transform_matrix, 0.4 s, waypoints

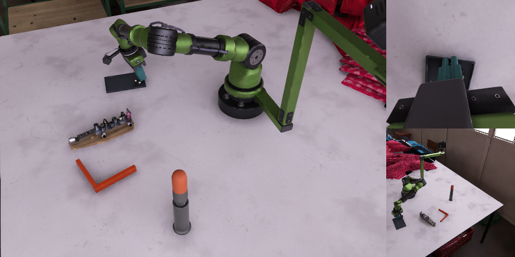R 296 -260 20, -24 -5 -97, -20 98 0, 4. Camera 510 875 858, -25 -67 -70, -93 35 -1
matrix: -0.951 -0.199 -0.237 0.296 -0.192 0.980 -0.052 -0.260 0.242 -0.004 -0.970 0.020; gripper: 0.004

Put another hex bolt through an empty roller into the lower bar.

matrix: -0.951 -0.199 -0.237 0.298 -0.192 0.980 -0.052 -0.257 0.242 -0.004 -0.970 0.032; gripper: 0.005
